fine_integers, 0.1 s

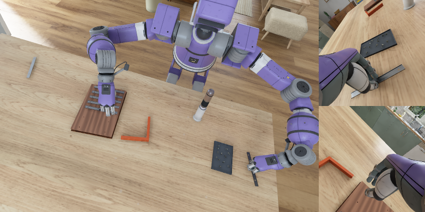R 523 -288 143, 0 0 -100, 94 35 0, 15, tips 15 32 125, 24 62 126, 6 62 126, -10 40 66. L 515 407 16, 0 0 -100, -31 95 0, 5, tips 15 -35 125, 24 -54 126, 6 -55 125, -10 -40 63. Base. Camera 982 -40 902, -59 -6 -81, -27 95 13
52341,-28829,14297,-17920,-25795,5,1496,1518,3198,12467,2361,6188,12566,639,6200,12571,-1003,3994,6555,51469,40722,1616,4939,-31025,37,499,1486,-3487,12452,2358,-5445,12577,649,-5527,12535,-973,-4011,6309,0,0,0

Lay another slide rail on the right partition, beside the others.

52348,-28817,14300,-17921,-25795,7,1491,1515,3206,12467,2362,6263,12570,637,6204,12568,-1005,3993,6564,51468,40723,2016,4935,-31022,34,0,1595,-3911,12338,2369,-5250,12529,630,-5254,12446,-974,-4113,6206,-9,-18,0
